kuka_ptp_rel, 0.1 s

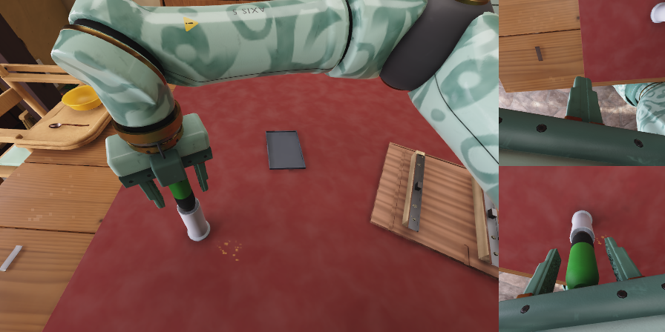R joints 118 1 -89 98 -114 109 44, 422 72 915, 1 0 -100, 31 -95 0, 60. L joints 155 68 -110 125 -105 126 -17, 398 300 1014, 0 0 -100, -50 -87 0, 0. Torso joints 178. Base. Head -8 50. Camera 219 -10 1204, 64 -9 -77, -13 -99 0

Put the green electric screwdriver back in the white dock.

R: PTP_REL {A1 2.25, A2 0.05, A3 1.21, A4 -0.83, A5 1.54, A6 1.61, A7 -1.33}
